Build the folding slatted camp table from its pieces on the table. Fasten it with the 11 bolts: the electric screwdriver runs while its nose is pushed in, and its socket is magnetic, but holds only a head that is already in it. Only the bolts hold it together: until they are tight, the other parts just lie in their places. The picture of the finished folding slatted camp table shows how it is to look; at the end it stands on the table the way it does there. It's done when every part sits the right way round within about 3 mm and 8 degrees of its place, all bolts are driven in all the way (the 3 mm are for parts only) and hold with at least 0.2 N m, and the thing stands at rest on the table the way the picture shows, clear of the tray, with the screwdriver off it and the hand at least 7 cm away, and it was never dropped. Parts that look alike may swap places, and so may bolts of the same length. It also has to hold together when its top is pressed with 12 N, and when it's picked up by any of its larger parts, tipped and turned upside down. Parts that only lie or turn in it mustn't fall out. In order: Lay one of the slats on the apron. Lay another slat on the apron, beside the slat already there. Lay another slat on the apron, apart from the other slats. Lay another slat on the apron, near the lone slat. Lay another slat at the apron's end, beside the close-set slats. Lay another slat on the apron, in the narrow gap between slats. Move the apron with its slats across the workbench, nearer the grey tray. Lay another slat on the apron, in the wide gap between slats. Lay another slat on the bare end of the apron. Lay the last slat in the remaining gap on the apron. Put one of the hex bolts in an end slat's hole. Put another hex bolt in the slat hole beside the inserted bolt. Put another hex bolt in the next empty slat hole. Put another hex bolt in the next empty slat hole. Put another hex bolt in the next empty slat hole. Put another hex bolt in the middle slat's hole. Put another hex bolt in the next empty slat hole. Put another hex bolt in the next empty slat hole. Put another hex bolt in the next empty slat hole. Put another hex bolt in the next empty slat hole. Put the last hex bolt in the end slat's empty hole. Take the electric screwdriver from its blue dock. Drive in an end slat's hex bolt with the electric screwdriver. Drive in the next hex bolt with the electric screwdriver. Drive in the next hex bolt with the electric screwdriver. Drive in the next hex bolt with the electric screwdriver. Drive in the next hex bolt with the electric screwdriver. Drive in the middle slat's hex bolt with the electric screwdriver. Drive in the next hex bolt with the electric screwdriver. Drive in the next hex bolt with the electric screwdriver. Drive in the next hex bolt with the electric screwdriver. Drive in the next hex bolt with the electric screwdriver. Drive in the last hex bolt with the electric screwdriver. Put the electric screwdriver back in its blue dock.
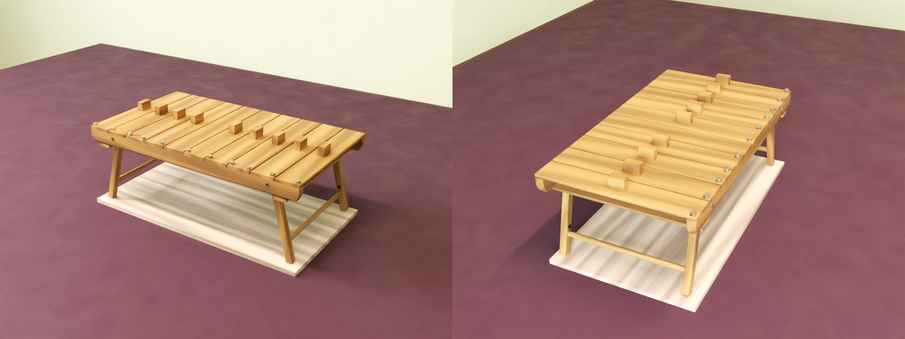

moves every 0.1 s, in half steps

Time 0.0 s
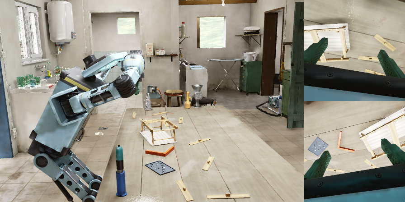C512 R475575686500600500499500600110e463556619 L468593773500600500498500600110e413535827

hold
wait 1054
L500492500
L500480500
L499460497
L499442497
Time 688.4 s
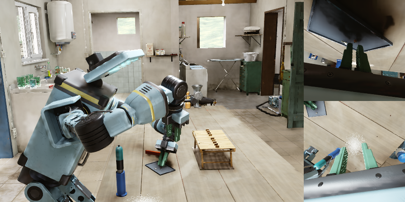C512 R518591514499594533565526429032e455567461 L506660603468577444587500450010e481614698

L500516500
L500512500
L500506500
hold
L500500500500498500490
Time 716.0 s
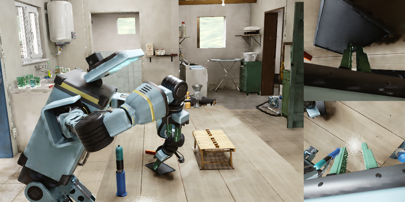C512 R518591514499594533565526429032e455567461 L499662603454582534441500419010e498592652

hold
L502500501500500500490
hold
L500500500
hold
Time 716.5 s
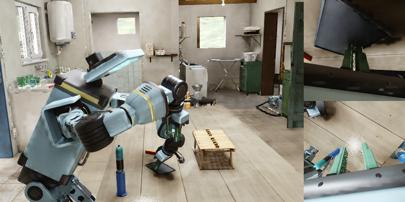C512 R518591514499594533565526429032e455567461 L499663603454582534441500419006e498592652

hold
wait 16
L500494500
L502484501
L506468501500500496500
L513452500499498488500
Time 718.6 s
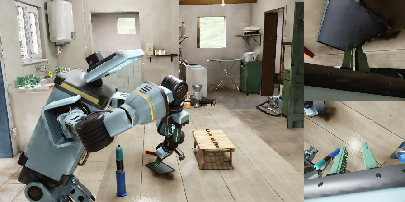C512 R518591514499594533565526429032e455567461 L500659604455583534441501419006e498590653

L530438499498494477500
L550430497498488463500
L565426498496484454500
L570422498493484450500e500420529
L570426498489484448500
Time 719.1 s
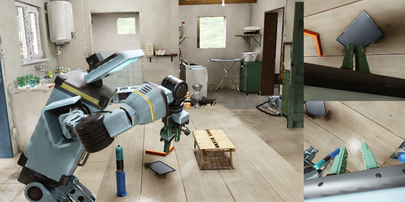C512 R518592514499594533565526429032e455567461 L516638603488596525456518412006e499572660

L568430497488482447500
L571440496486482447500
L573458495485482448500
L574472494482482449500
L576484494480482448500
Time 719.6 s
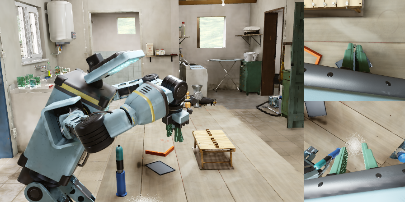C512 R518591514499594533565526429032e455568461 L536625601533594512482519403006e497560667

L573490495479484448500
L571494495476484448500
L563504495477488456500
L548518497483492467500
L531528500488494479500e504522502
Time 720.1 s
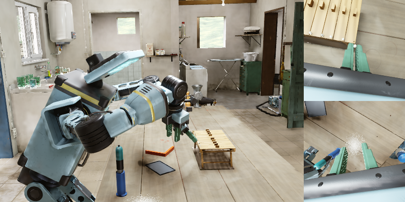C512 R518591514499594533565526429032e455568461 L552625600565576502498504400006e498563671

Re498494499 L519534502493496488500
L511530501496498494500
L504526500
L498526499500500500500
L501508498
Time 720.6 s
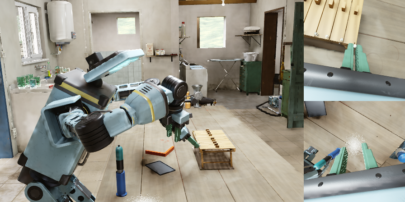C512 R518591514499594533565526429032e455567461 L554633600569572500500500400006e498567670

hold
hold
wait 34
L503502499
L509502500
L513504500
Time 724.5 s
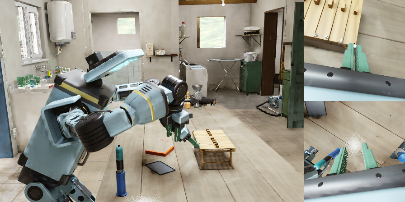C512 R518591514499594533565526429032e455567461 L555634600569572500500500400006e498567669

L513504500
L509504500
L504504500
L502504501
L502504501
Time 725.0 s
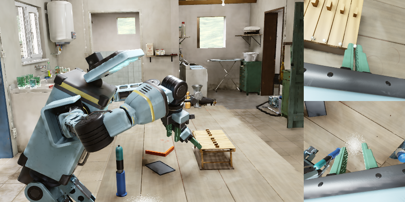C512 R518591514499594533565526429032e455567461 L557635600569572500500500400006e499568669

L502504501
L500506500
hold
L502506501
hold
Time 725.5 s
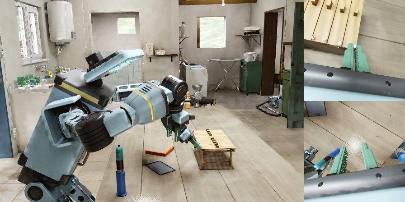C512 R518591514499594533565526429032e455567461 L558636600569572500500500400006e499569669

L500500500
hold
hold
hold
L500500500500500500514
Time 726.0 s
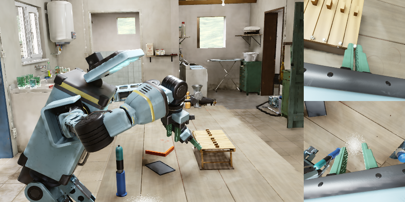C512 R518591514499594533565526429032e455567461 L557636600569572500500500400006e499569669

L500500500500500500504
hold
hold
hold
hold
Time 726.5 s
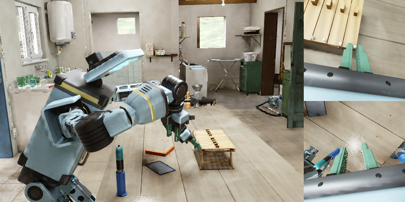C512 R518591514499594533565526429032e455567461 L558636600569572500500500400010e499569669

hold
hold
hold
hold
hold
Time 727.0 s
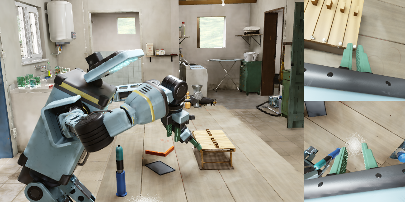C512 R518591514499594533565526429032e455567461 L557636600569572500500500400010e499569669

hold
hold
hold
hold
hold
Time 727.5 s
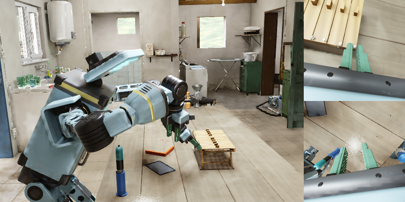C512 R518591514499594533565526429032e455567461 L557636600569572500500500400010e499569669

hold
hold
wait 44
L500496500
L500486500
L500468500
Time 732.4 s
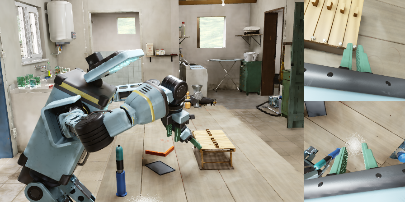C512 R518591514499594533565526429032e455567461 L557634600569572500500500400010e499568669

L499444502
L491434509502506505500
L466460533506522520500
L441488558509536533500
L427496569509544536500
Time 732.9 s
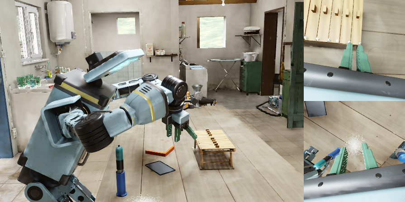C512 R518591514499594533565526429032e455567461 L551623607559581494485503401010e495560681

L421492571507548537500
L420492568502548537500e453490597
L420492568499550535500
L421490566496552531500
L425488564493550528500
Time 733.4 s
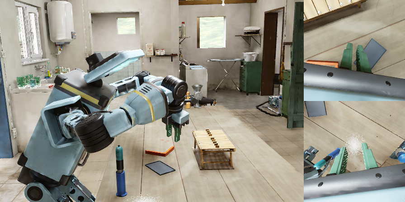C512 R518591514499594533565526429032e455567461 L529620626523594476442494419010e483559707

L435490557491542524500
L446492547490534520500
L462496533493524514500
L480498519496514509500
L492500507498506504500
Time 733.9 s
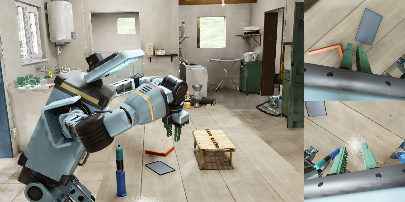C512 R518591514499594533565526429032e455567461 L517618637501594466424479439010e473564719

hold
hold
hold
hold
B494500500
B481500500
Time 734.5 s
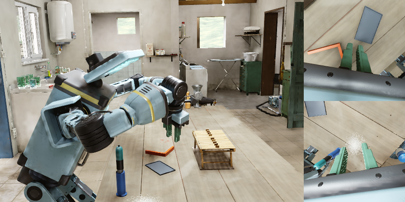C512 R517592514499594533565526429032e454567461 L516619637500594466423478440010e472564720

B465500499
B453500499
B448499499
B451499499
B460500500
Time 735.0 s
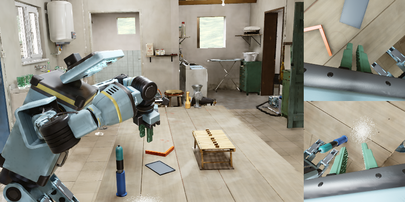C512 R492591513500594533565526428032e430567461 L491618636500594466423478440010e449564719

B474500500
hold
hold
hold
hold
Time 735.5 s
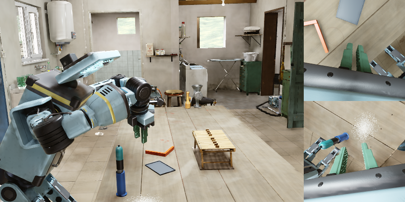C512 R487592513499594533565526428032e424567461 L486619636500594466423478440010e443564719

hold
hold
hold
hold
hold
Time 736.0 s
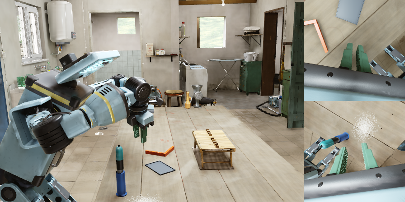C512 R486591513499594533565526428032e424567461 L486618636500594466423478440010e443564719

hold
hold
R500500500500500500505
R495500506498500499500
R487502514496500500507
R473502529489500499500
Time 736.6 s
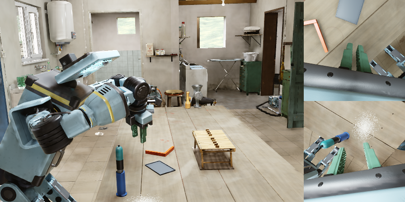C512 R485591515500595532565525428039e423567461 L485618636500594466423478440010e442564719

R460504545482500500506
R451504561480500499500
R443504568478500500507
R439502571476500499500
R442502570476500499504e541466535
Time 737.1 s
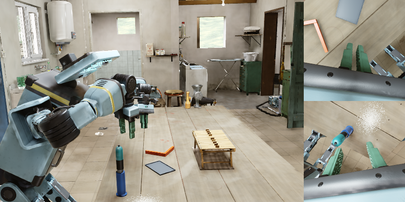C512 R471592531500599512565509424052e429563465 L485618636500594466423478440010e443564719

R449508560479500501500
R457514548484500501500
R473518529491498500500
R487520514
R496514505500500500500
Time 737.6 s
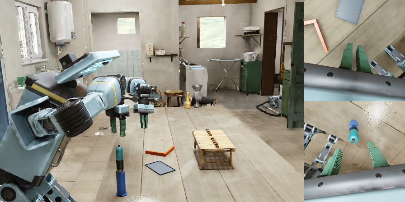C512 R462596542500600500565499424056e437559472 L485618637500594466423478440010e443564719

R500506500
hold
hold
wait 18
R500500500500500500503
R500508500
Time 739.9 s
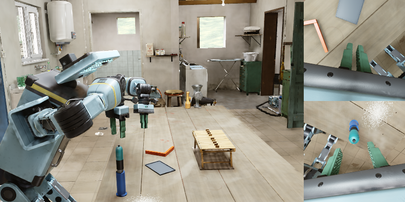C512 R462597542501600500565499424056e437559472 L485618636500594466423478440010e442564719

R499518502500500500496
R499532502
R500546500
R503556499
R503560499e500522496
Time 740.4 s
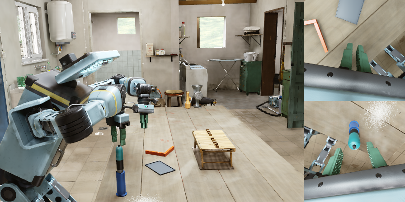C512 R462607542500600499565499424052e437564471 L485618636500594466423478440010e442564719

R500560500
R499558502500500500500
R499550502
R499538502
R500528500
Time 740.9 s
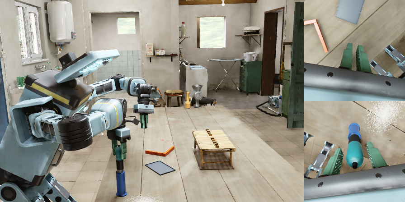C512 R462621543500600499565499424052e438570470 L485618636500594466423478440010e442564719

R500520500
R500512500
R500504500
hold
R500500500500500500460
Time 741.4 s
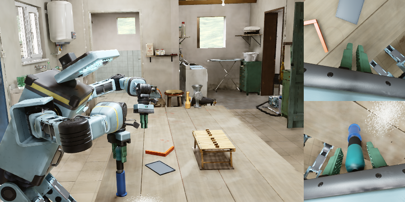C512 R462624543500600499565499424052e438571470 L485618636500594466423478440010e442564719

R500500500500500500460
R500500500500500500460
R500500500500500500467
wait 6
R500496500
R499488502
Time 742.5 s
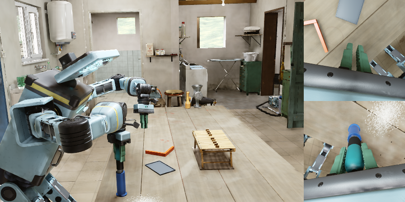C512 R462624543500600499565499424031e438571470 L485618636500594466423478440010e442564719

R499474502
R499464502
R498456499e497474501
R499444497
R501430498
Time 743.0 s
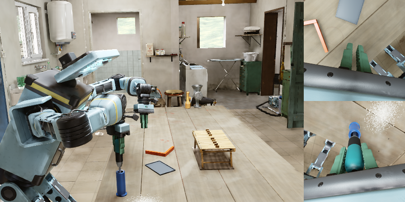C512 R461614543500600499565499424031e437566470 L485618636500594466423478440010e442564719

R499416502
R499408502
R500410500e499456511
R503424499 Le500506500
R503446499e498474508
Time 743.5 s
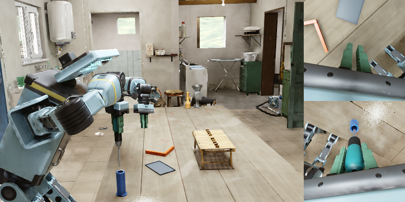C512 R462591543500600499565499424031e437556473 L485618636500594466423478440010e443564719

R502468501
R502484501
R500498500
hold
hold
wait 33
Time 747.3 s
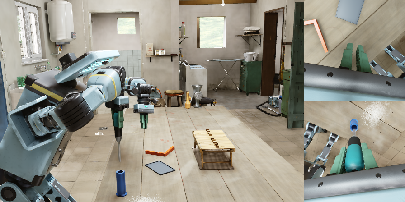C512 R462587543500600499565499424031e437554473 L485618636500594466423478440010e442564719

L501500507
L500500518
L498498541
L496498563
L497500574
